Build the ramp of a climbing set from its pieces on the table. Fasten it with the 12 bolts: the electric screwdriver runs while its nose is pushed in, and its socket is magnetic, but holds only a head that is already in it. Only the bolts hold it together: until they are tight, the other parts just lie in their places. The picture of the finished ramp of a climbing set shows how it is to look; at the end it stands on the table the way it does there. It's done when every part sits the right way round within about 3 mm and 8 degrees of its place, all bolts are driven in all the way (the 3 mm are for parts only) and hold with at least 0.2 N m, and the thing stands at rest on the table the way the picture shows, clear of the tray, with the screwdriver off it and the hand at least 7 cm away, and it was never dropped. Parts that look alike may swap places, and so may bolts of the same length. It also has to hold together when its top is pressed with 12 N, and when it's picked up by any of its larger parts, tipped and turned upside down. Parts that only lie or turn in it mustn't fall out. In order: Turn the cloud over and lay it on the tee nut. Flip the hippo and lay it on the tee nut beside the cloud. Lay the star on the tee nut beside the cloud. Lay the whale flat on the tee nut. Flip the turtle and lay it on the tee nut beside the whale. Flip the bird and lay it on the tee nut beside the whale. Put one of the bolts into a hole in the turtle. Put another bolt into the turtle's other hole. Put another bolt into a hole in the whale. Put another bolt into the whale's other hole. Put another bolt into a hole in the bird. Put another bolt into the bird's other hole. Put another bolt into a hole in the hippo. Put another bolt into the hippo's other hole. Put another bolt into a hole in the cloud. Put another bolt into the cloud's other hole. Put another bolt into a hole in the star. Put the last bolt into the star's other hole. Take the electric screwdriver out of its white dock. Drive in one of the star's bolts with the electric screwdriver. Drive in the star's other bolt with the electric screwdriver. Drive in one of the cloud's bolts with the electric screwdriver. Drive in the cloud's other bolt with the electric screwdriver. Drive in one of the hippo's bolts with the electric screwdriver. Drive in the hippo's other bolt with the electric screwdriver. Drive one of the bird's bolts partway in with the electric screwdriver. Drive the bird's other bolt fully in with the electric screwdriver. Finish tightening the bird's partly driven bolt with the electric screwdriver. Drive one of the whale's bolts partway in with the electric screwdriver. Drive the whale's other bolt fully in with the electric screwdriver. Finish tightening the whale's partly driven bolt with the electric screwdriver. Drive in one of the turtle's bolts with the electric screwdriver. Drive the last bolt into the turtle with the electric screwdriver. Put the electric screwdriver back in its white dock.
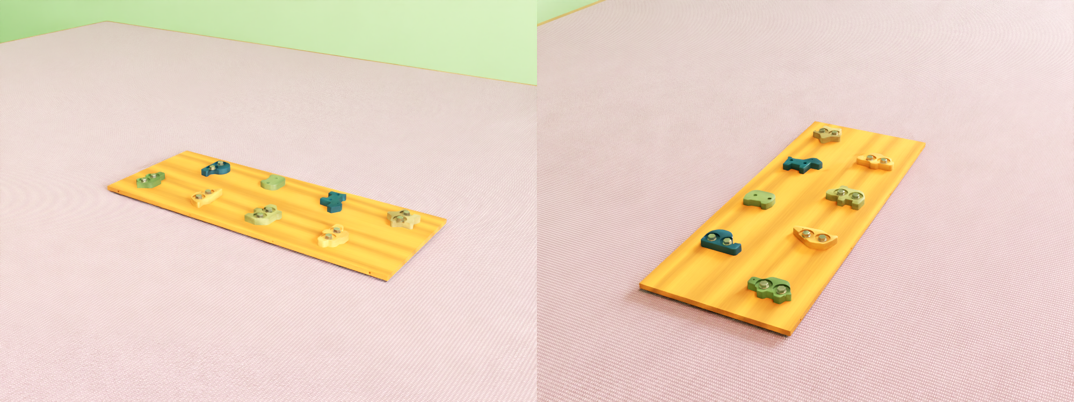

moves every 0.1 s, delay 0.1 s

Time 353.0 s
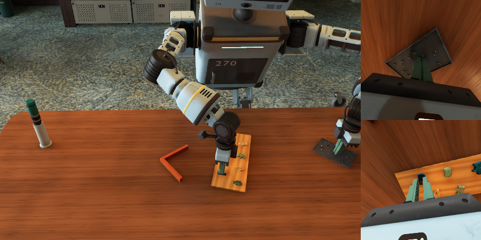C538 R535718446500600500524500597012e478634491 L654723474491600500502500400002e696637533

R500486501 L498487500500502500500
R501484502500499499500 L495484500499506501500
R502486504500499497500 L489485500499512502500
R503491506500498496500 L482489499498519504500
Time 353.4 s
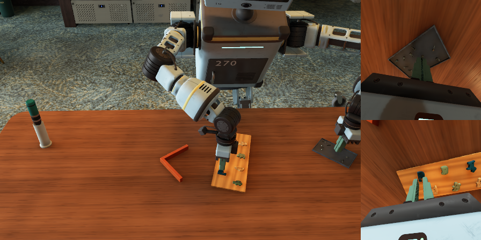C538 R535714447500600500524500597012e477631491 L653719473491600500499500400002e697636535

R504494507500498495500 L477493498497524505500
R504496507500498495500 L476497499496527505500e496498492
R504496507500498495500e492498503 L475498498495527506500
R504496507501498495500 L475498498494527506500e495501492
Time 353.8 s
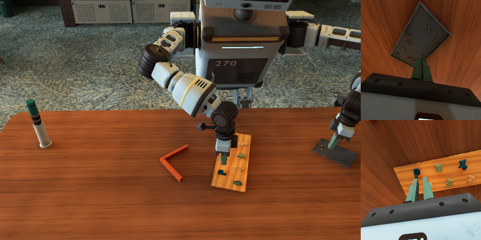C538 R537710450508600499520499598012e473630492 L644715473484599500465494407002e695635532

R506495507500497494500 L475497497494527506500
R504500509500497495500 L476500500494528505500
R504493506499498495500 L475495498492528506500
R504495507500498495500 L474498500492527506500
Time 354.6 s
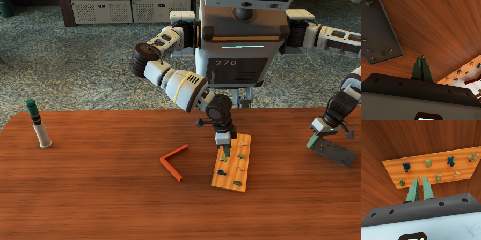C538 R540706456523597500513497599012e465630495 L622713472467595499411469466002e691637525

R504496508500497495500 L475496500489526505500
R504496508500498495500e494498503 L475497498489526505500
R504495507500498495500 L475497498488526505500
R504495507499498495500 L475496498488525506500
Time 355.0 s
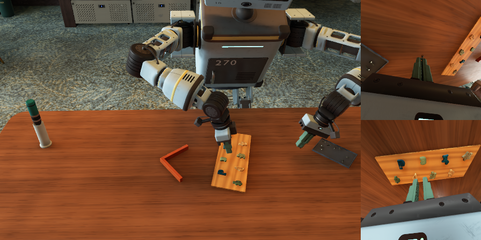C538 R542704459530596500510497599012e461630497 L612711472460592499408460503002e688639522

R504496508499498495500 L475496499487525506500
R505495507499498495500 L476496500486524506500
R504495507500498495500 L476497500486524505500e493504491
R504496507500498494500 L475497499486524505500
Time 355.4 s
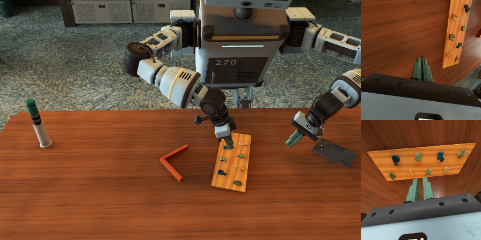C538 R544702462538593500506498600012e458631498 L600709472451587498424458549002e685642518

R504496507499498495500e493501504 L475497498485524505500
R504494507499498495500 L475495498484524506500
R504496507499497495500 L476498499484523505500
R504498508499498495500 L475499499484523505500
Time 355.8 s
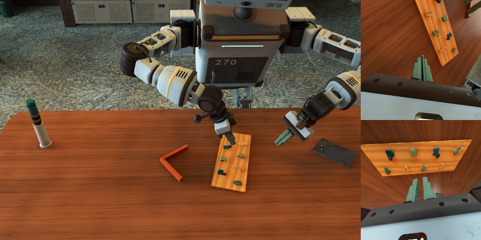C538 R546699465544590500503498600012e455632500 L590708471445583498447466578002e681643514

R505495507499498494500 L475495498483522505500
R505496507500498495500 L475496499483522505500
R508497506499498496500 L475497499485518505500
R512499504499499497500 L476498498488513504500
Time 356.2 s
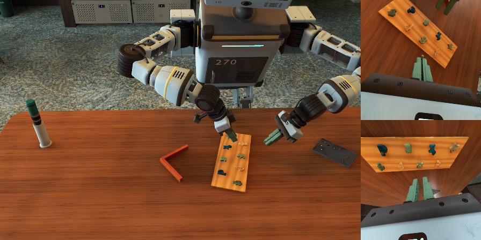C538 R548698469551586501499499600012e452634502 L578706471437578499484489598002e677647511

R517503503500499498500 L477499498493508502500
R520506501 L478500498497504501500
R517506501 L482500499
R512505501 L488500500
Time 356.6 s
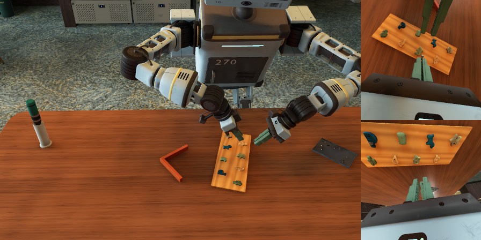C538 R555699470554584501498500600012e456635499 L568706470434575499498500600002e671650506

R507503500 L494499501
hold
R500500500 L500500500
hold
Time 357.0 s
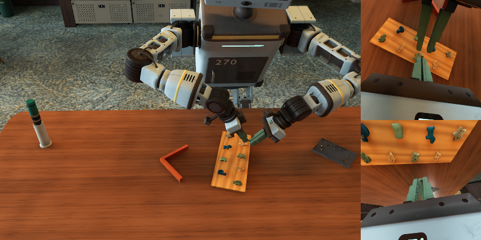C538 R558700470554584501498500600012e459636498 L564706470434575498498500600002e668650505

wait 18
R502503500
R504506501
R505507501
R504507500500500499500
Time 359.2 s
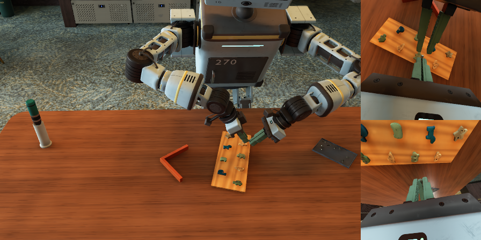C538 R559702470554584501498500600012e460636497 L564706470434575498498500600002e668650505

R503506500
R502503500
R501501500
hold
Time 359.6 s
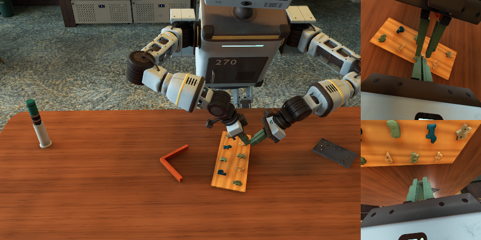C538 R561704470555584501498500600012e461638497 L564706470434575499498500600002e668650505

hold
hold
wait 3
R500500500500500500488
hold
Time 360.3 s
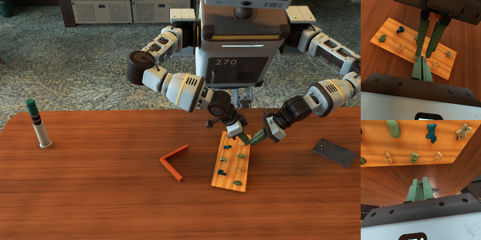C538 R561704470555584501498500600011e461638497 L564706470434575499498500600002e668650505

hold
hold
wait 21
L500500499500500499514
L500500499500500499508
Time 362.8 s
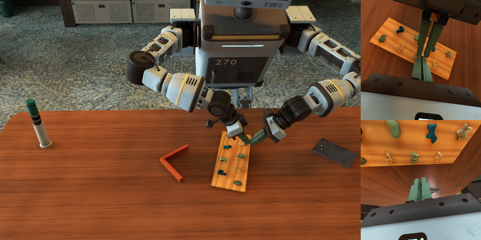C538 R561704470555584501498500600006e461638497 L564706470434575499498500600002e668650505

L500500500500500500500
hold
hold
R499499499 L501500500
R497496499 L505501500
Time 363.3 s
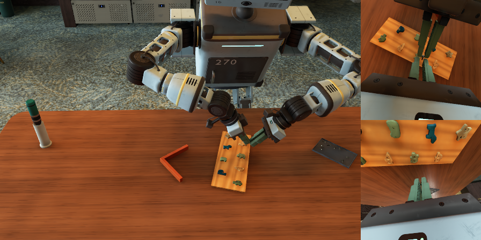C538 R561704470555584501498500600006e461638497 L564706470434575499498500600010e668650505

R494491499500501501500 L511501501
R488490496501501504500 L516500501501498500500
R479494489502503509500 L520499502504495499500
R471500480503506514500 L522500502508490498504
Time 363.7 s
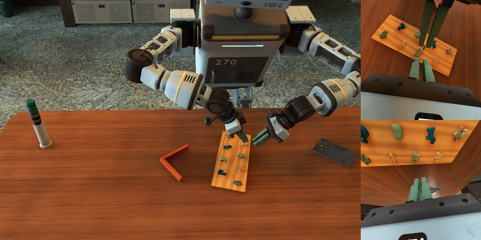C538 R559701470554584501499500600006e459636498 L568706470434575498498500600010e671650507

R465507472503508520500 L522501502513485497500
R462511468503510524500e520483493 L521502502516481496497
R460513467502511525500 L521502503517479496500
R464514470500509523500 L520501502516478496500
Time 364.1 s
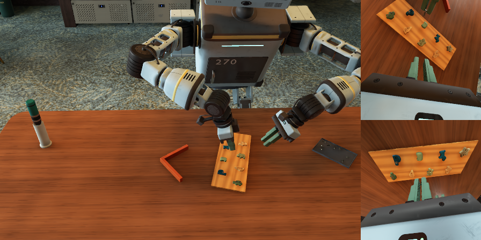C538 R545703460533595501509496600006e463630496 L577706471437578498479486597014e677647511

R472518477500507518500 L520503503516478495500
R482516484499505512500 L519500502515478496500
R490515493499503507500 L520501502515477496500
R497510498 L521502503515476496500
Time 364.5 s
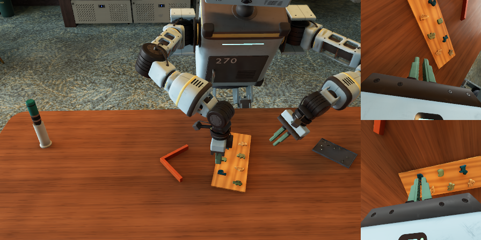C538 R530710448502600500523499597006e472629493 L587707472444583498445465575011e681644514

L521501503515476496500
R500502500 L521502503514477496500
L521502502513476496500e507491506
Re500498500 L521502502513476496500
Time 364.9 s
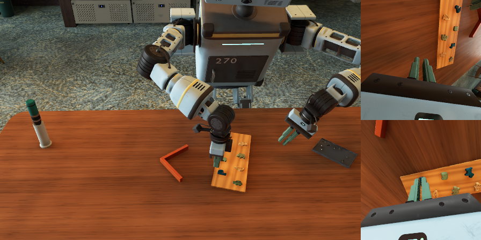C538 R530712448500600500524501597006e473630493 L595707473449586497423456546011e684641518

R500499500 L521500502513476496500
L521499502512475496500
L521503503512475496500
L520501502512475496500
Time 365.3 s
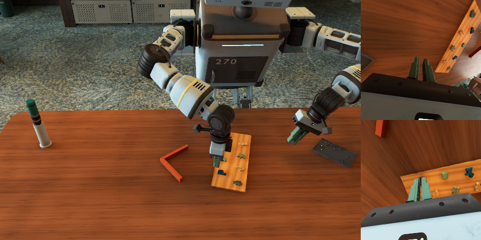C538 R530712448500600500524501597006e473630492 L605708474456590497410456501011e688638521

L520501502511474496500
L521501502510474496500
L521501503510475496500
L521501503510475496500
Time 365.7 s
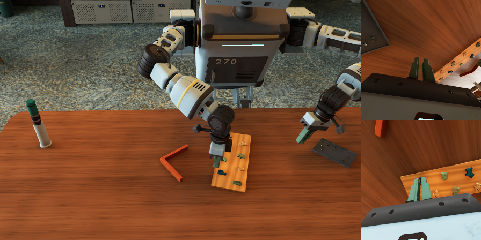C538 R530712448500600500524500597006e473630493 L614709475463593496416465459011e691636525

L520501501509474496500
L520501501508474496500
L521501502508474496500e505495507
Re500500500 L521502503508473496500
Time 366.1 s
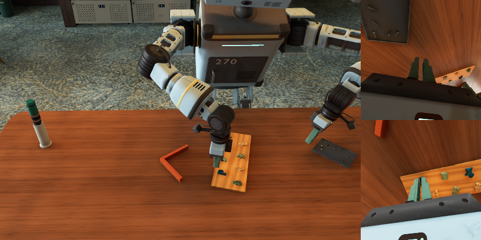C538 R530712448500600500524500597006e473630493 L623709475470595496437477426011e693636529

L519501503507473496500e504498508
L519500501506473496500
L522504503507473496500
L521500502505473496500
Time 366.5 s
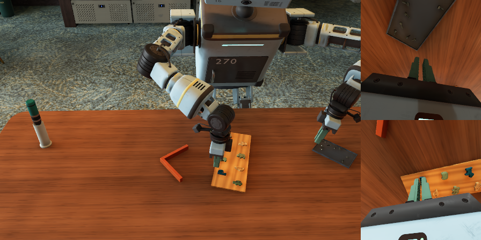C538 R530712448500600499524501597006e473630492 L631709476477597496466488407011e695634533

L520500503505473496500
L520500503505473497500
L521500502504473497500e504497509
L521501502503473496500
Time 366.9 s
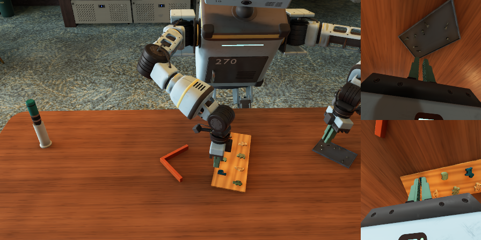C538 R530712448500600500524501597006e473630493 L641710478484599496512497401011e698634537

L520503502503474496500
L517508503503478497500
L512513501501485498500
L507516501500491499500
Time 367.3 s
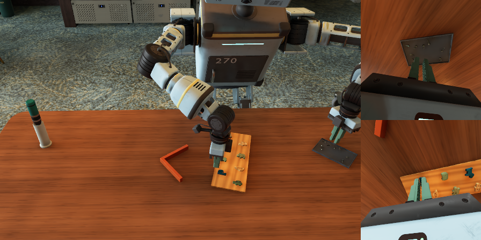C538 R530713448500600500524500597006e473629493 L649711478491599495545500411011e699634540

L503515501
L501510500500499500500
L500505500
hold
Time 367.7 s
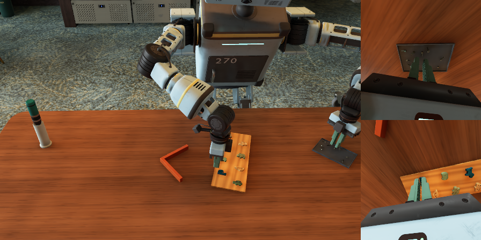C538 R530712448500600500524500597006e473629493 L652717479492600495555500416011e699636540

hold
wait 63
R500501500 L500501500
R501504500 L500504500500499500500
R502507500 L500507500500497500500
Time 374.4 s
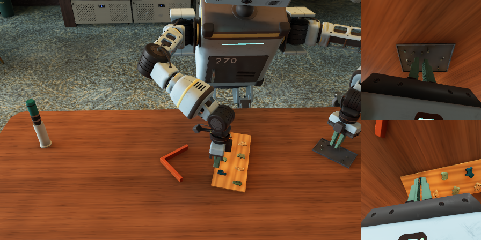C538 R530713448500600500524500597006e473629493 L652718479492600495555500416011e699636540

R503510499 L500510500500495500500
R502512498 L500510500500495500500
R501510499 L500508500500497500500
R501507500 L500505499
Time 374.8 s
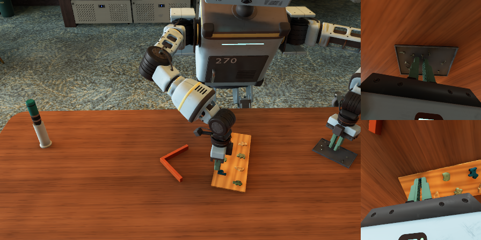C538 R531716448500600500524500597006e475632492 L652721479493600495559500419011e699638539

R500504500 L500503500
R500503500 L500502500
R500502499
R500502500
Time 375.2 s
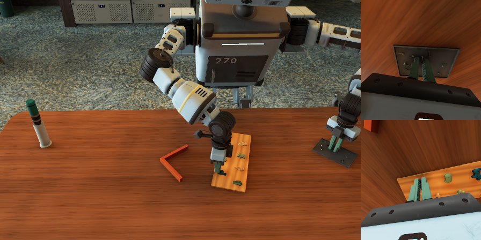C538 R531719447500600500524500597006e475633492 L652723478493600494561500420011e698638538

R500502500
hold
hold
hold
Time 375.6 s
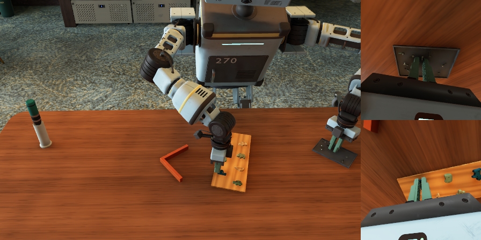C538 R531719447500600499524501597006e475633492 L652723478493600494561500420011e698638538

hold
hold
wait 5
R500501501
R500500501
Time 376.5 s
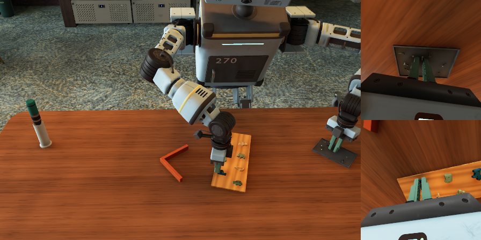C538 R531719447500600499524501597006e475633492 L652723478493600494561500420011e698638538

hold
hold
hold
R500501500
R500502500
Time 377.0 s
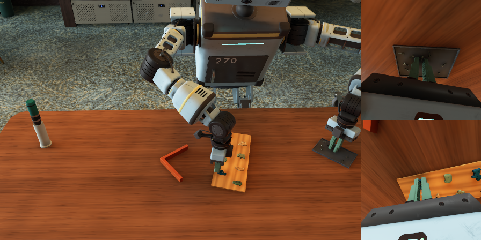C538 R531719447500600500524500597006e475633492 L652723478493600494561500420011e698638538

hold
hold
hold
hold
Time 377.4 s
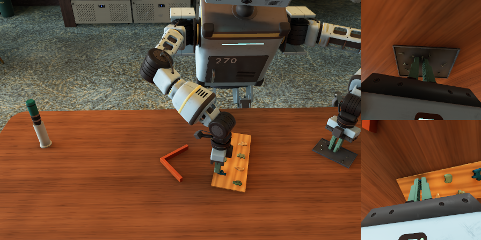C538 R531719447500600500524500597006e475634492 L652723478493600494561500420011e698638538

hold
hold
hold
hold
hold
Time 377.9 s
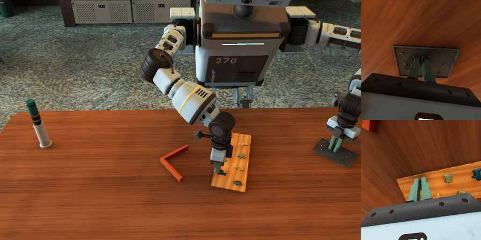C538 R531719448500600500524500597006e475634492 L652723478493600494561500420011e698638538

R500501500
R500502500
R501502500
R501502500
hold
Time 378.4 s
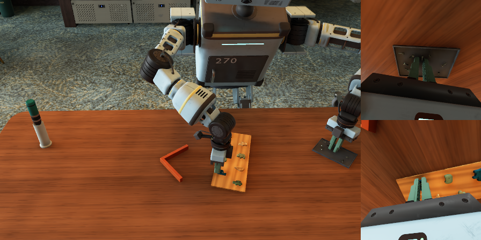C538 R531720448500600500524500597006e476634492 L652723478493600494561500420011e698638538

R500501499
hold
hold
hold
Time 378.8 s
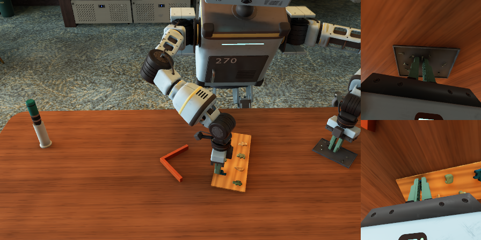C538 R531720447500600500524500597006e476634491 L652723478493600494561500420011e698638538

hold
hold
hold
R500500500500500500514 L500501500500499500497
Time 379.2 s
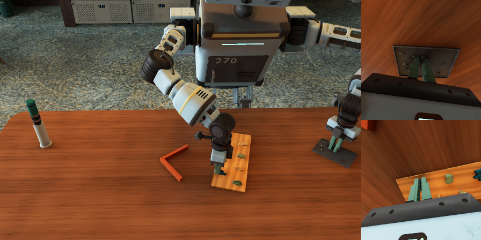C538 R531720447500600500524500597006e476634491 L652723478493600494561500420011e698638538

R500500500500500500506
L500501500500500500497
hold
hold
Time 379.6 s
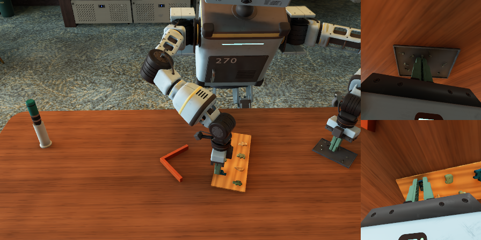C538 R531720447500600500524501597012e476634491 L652723479493600494561500421002e698638538

hold
hold
L500501500500500500507
R500499500
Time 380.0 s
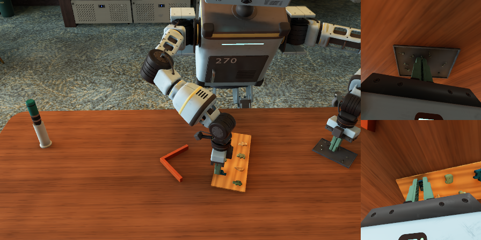C538 R531720447500600500524500597012e476634491 L652723479493600494561500421002e698638538

R500497500
R500495500
R500495500
R500496500
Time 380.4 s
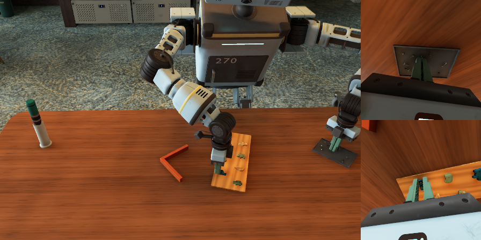C538 R531719447500600500524501597012e476634492 L652723479493600494561500421002e698638538

hold
hold
R500500500
hold
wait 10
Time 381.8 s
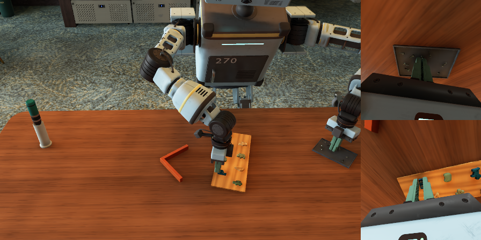C538 R531718447500600500524500597012e475633492 L652723479493600494561500421002e698638538

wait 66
R500499500 L500499500500500500490
R500494500 L500496500
R501489500 L500490500500501500500
R502485501500499499500 L498485500500504500500
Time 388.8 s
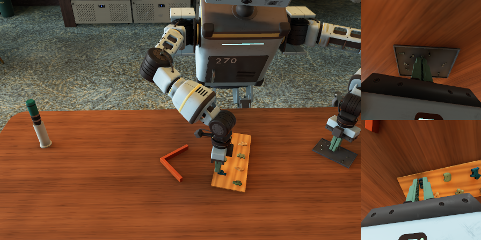C538 R531717447500600500524500597012e475632492 L652722479493600494561500421002e698638538

R502485503500499498500 L494483499499508501500
R503489504500499497500 L488486499499515502500
R504494505501498496500 L483492499499522503500
R504496506501498496500 L481496497497526503500e496497491
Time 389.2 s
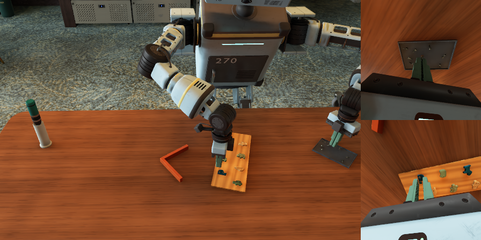C538 R532711449502600499523500597012e473630493 L649716479491599495550500413002e699636539

R504496506500498496500e493497502 L480498497496527503500
R505496506500498495500 L479497497496528503500
R505495506500498495500 L479497498496528504500
R504497506500498496500 L479498498495527504500
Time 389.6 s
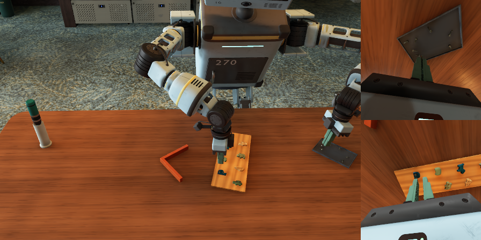C538 R534709451509600500520498598012e470629494 L640715477484599495511497401002e697636535

R504497506500498496500 L479499498495527504500e494498491
R505496506500499496500e494499503 L479498497494528504500
R505497506500499496500 L480498497493527504500
R504501508501498496500 L481500499493527503500
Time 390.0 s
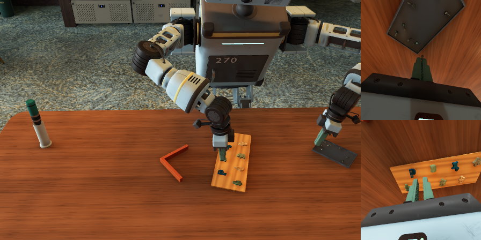C538 R536707453515599500517498599012e467628495 L632713477477597495475490404002e695635532

R505495506499498495500 L481496498492527503500
R504495506499498495500 L480497498492527504500
R504496506500498496500 L479497497492527504500
R504497505500498496500 L480497497491527504500
